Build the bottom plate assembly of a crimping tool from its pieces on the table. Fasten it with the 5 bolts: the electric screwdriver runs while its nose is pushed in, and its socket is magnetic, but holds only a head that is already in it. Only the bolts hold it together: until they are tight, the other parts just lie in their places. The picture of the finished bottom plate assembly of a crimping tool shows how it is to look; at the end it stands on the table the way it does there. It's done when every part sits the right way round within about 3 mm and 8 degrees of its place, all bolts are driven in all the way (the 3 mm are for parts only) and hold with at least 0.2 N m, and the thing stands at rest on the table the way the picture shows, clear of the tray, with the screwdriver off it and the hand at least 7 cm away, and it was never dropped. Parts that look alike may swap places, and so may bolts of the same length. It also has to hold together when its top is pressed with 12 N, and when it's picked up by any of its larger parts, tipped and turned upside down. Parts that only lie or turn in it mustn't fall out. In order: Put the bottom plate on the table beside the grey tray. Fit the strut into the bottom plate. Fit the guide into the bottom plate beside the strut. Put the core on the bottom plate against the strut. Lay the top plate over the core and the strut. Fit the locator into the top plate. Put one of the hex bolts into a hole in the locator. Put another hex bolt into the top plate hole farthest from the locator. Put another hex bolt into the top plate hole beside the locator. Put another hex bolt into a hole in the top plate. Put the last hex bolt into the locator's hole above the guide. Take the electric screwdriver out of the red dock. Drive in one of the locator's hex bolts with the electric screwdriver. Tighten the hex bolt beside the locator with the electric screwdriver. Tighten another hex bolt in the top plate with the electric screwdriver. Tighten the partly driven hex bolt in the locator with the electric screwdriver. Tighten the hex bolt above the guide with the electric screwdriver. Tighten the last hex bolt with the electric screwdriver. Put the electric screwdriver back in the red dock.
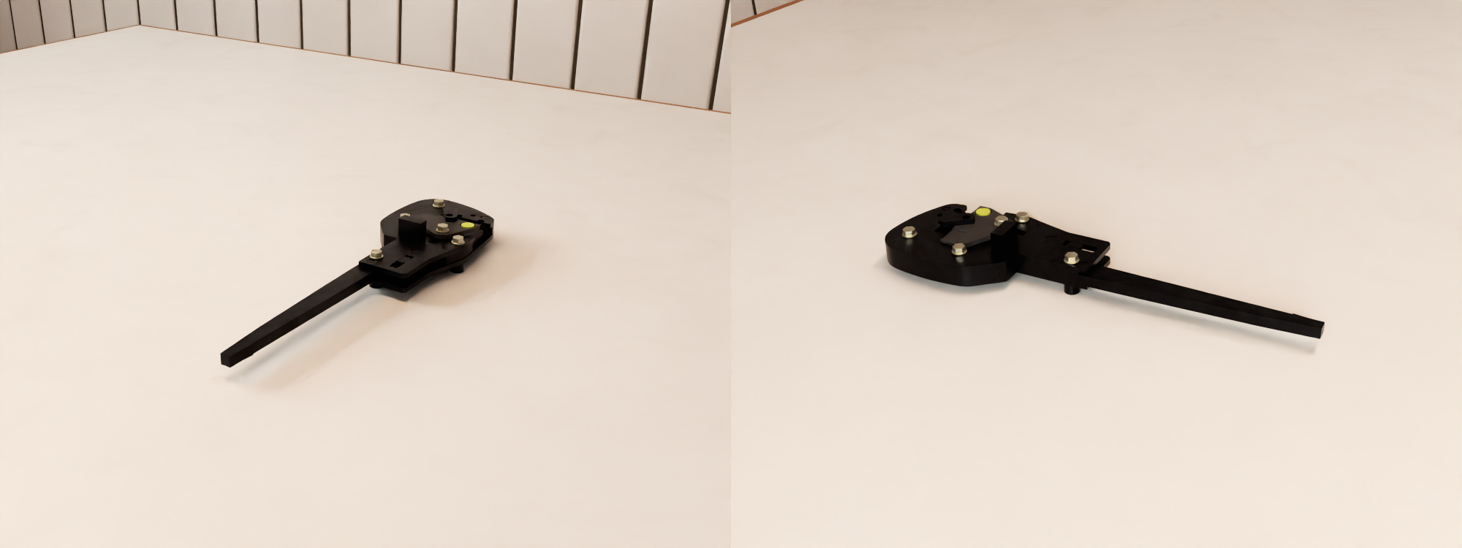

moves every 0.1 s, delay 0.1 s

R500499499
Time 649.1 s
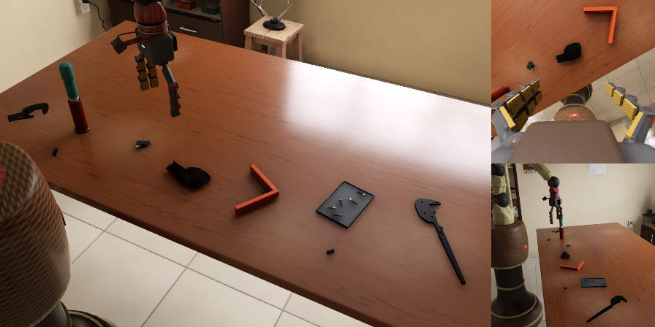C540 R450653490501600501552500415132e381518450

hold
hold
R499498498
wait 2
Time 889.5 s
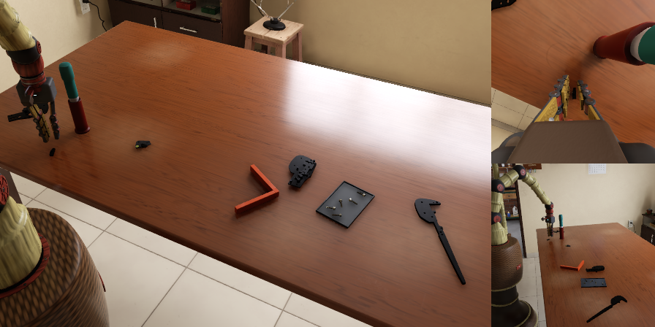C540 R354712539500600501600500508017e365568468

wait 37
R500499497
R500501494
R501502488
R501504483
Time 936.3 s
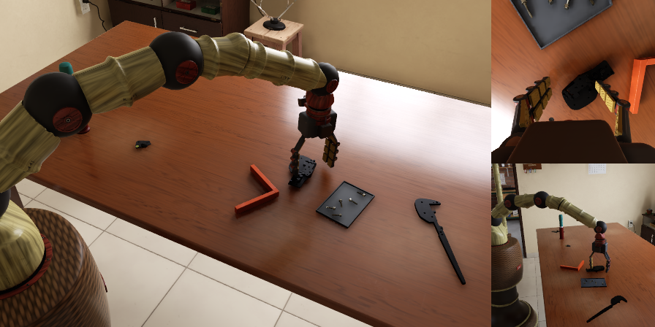C540 R546717507500600499409500459097e464609455

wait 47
R499498498
hold
R500498498
hold
hold
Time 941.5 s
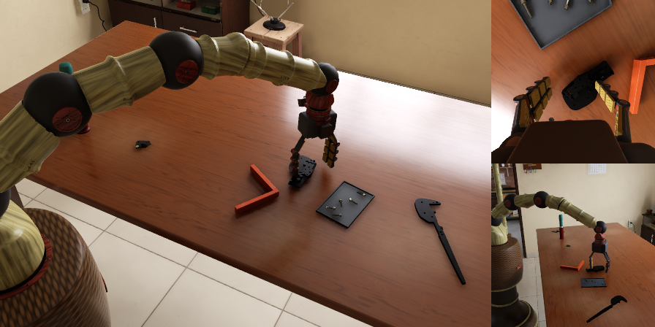C540 R546717506501600499409500459097e464609455

hold
hold
hold
hold
hold
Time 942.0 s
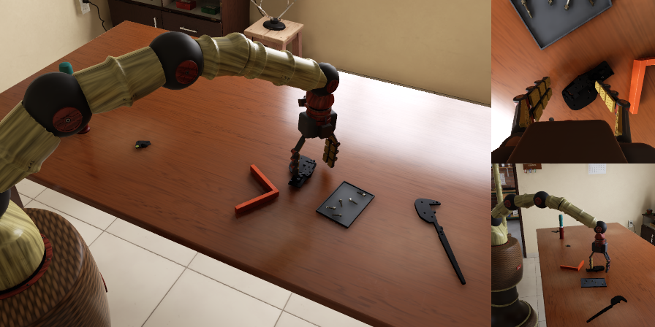C540 R547717506501600499409500459097e464609455

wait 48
R499498498
R498498498
R497496498
R497491498
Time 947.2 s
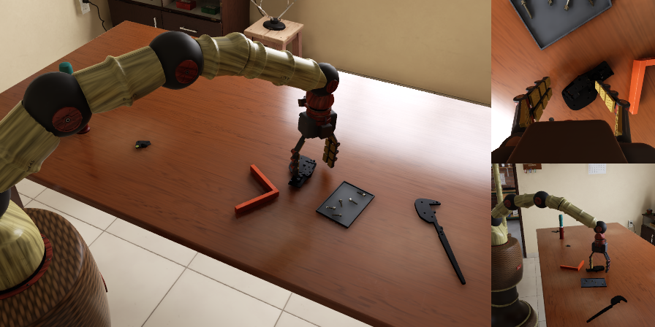C540 R546717506501600499409500459097e463608455

R498486498
R499483499
R499487499500501501500
hold
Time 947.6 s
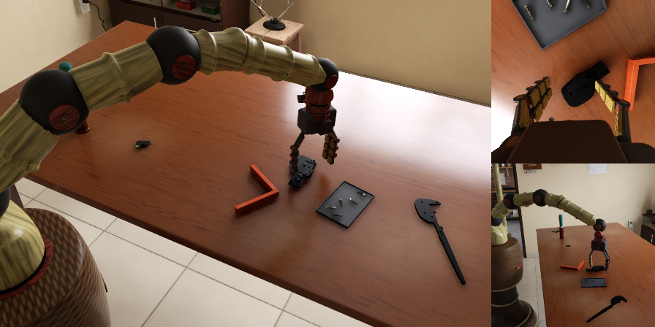C540 R546712506501600499409500459097e462605454

hold
hold
hold
hold
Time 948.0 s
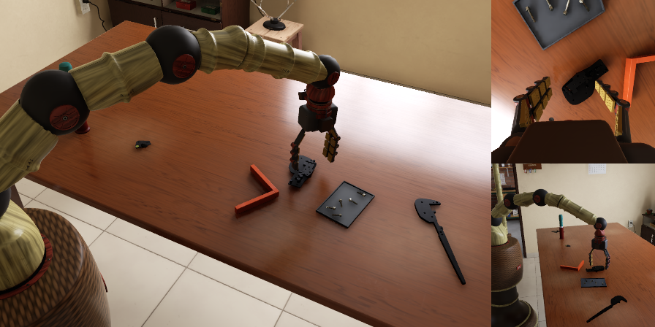C540 R546711506500600499408499460097e463605454

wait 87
R499497499500499500500
R499495499500498500500
R499492500501496500500
R498491503501490500500
R496492507500483500500
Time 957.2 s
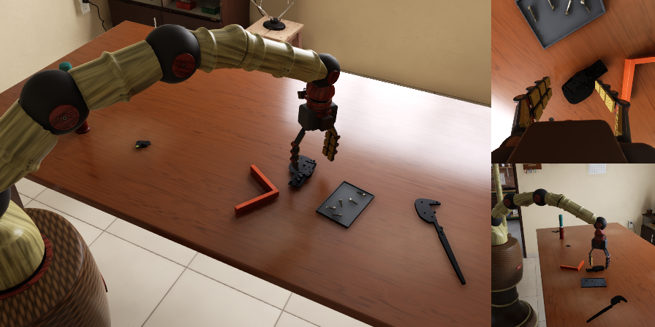C540 R546710506500600499410500455097e462604454

R494495512500475500500
R493497515500469500500
R493498516500465500500
R493498516500464500500
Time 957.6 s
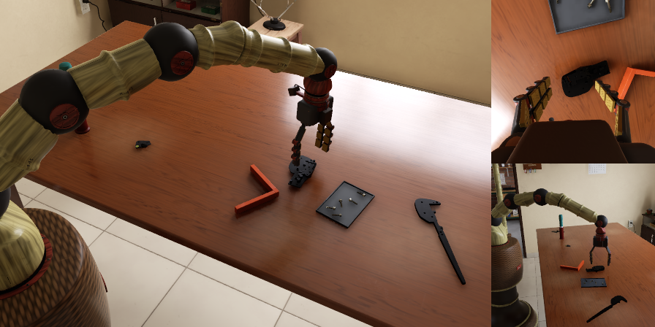C540 R544708512500600499434500425097e461605458

R492498516500464500500
R492497515500466500500
R494498512500470500500
R495499509501476500500
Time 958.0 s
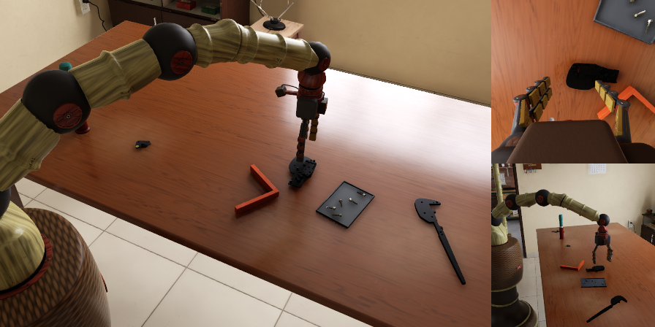C540 R541708519501600499478499402097e460607461

R496499506501483500500
R498498504500490500500
R499498501500496500500
hold
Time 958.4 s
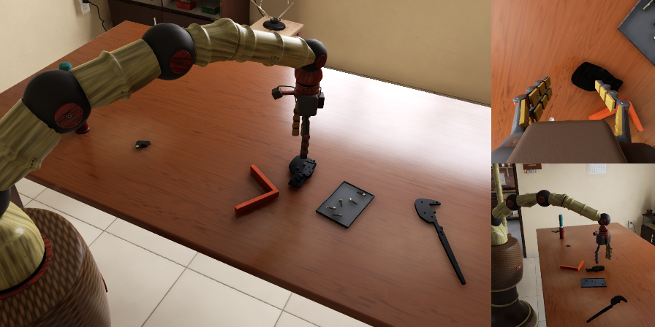C540 R540708521501600499501499400097e459608463

hold
hold
hold
B501499500
B503493500
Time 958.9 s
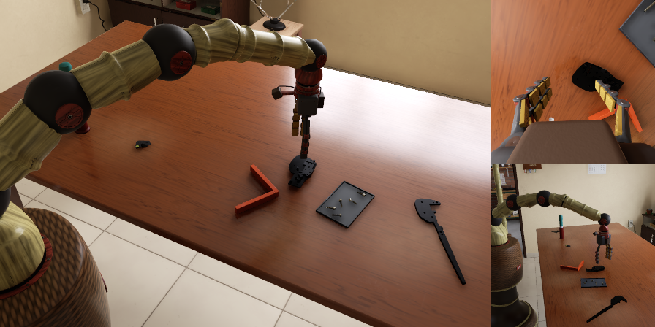C540 R540709521501600500500500400097e460608462

B506484500
B510474500
B514464500
B518456499
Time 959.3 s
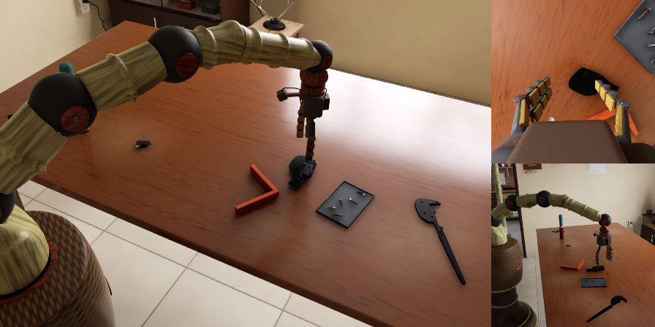C540 R547708516501600500500500400097e468608456

B521449499
B523443499
B525438500
B526435500
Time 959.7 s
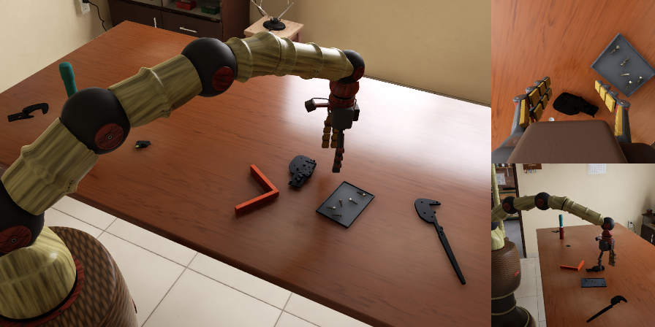C540 R566709502501600500500500400097e488608441

B526434499
B526434499
B526436499
B525439500
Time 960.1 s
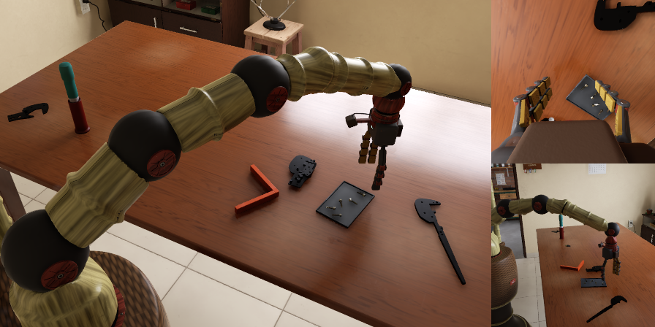C540 R590709485501600500500500400097e512608424

B522444500
B520450499
R498497499 B517458499
B513467500
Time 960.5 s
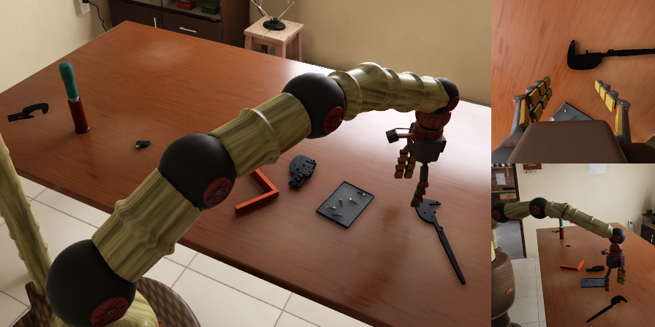C540 R610708470501600500500500400097e530608411

B509476500
B506485500
hold
hold
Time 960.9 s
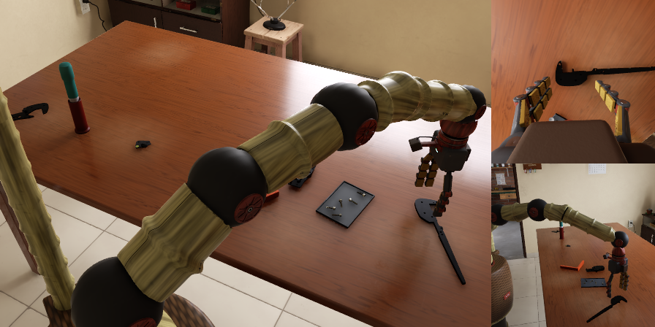C540 R618708465500600500500500400097e536608406

hold
hold
hold
hold
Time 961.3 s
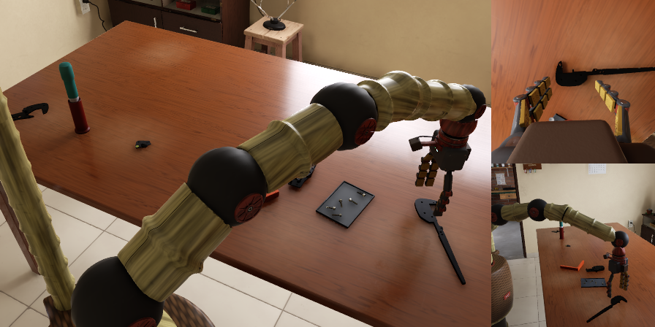C540 R617708465501600500500500400097e536608406

hold
hold
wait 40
R499500498
R498503499
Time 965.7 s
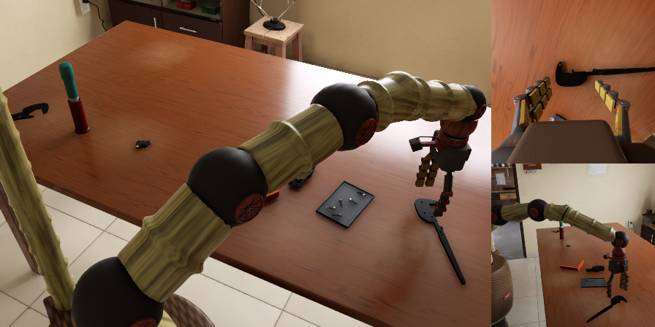C540 R618708465501600500500500400097e536608406

R498508500
R497514501500499500500
R497518501
R497517501501499500500
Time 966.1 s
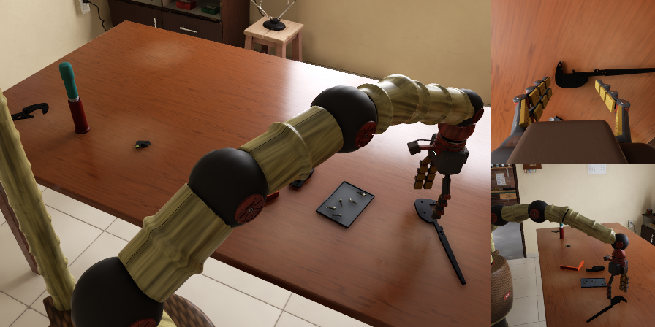C540 R617713466500600500501500400097e537611408

R498513500
R499507499
R499504498
hold
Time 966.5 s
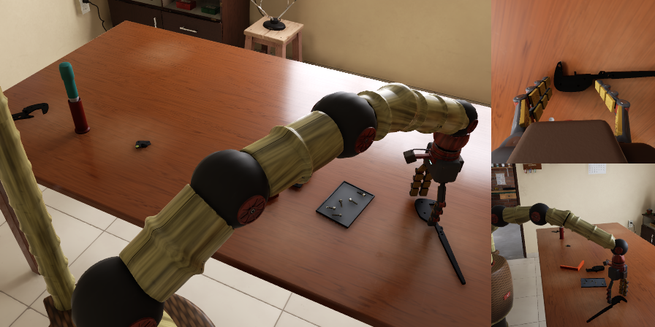C540 R616719466500600500501500400097e537613408

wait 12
R499498499500500500480
hold
hold
hold
hold
